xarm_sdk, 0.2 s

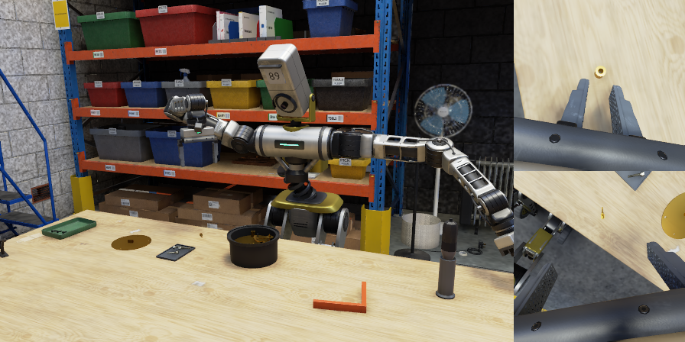R 329 -260 282, -1 0 -100, 76 -65 -1, 110. L 353 783 51, 24 52 -82, 91 -42 0, 27. Base. Camera 1634 596 602, -88 -42 -23, -43 90 -3
right.set_servo_cartesian([329.2, -260.0, 282.2, -179.7, 0.1, 49.8])
right.set_gripper_position(850)
left.set_servo_cartesian([352.7, 782.9, 50.9, 179.9, -34.8, 65.1])
left.set_gripper_position(205)
base.move(0.0, 0.0, 0.0)

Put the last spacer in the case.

right.set_servo_cartesian([329.2, -260.1, 282.2, -179.7, 0.1, 49.8])
left.set_servo_cartesian([353.1, 785.3, 51.6, 179.8, -34.9, 65.2])
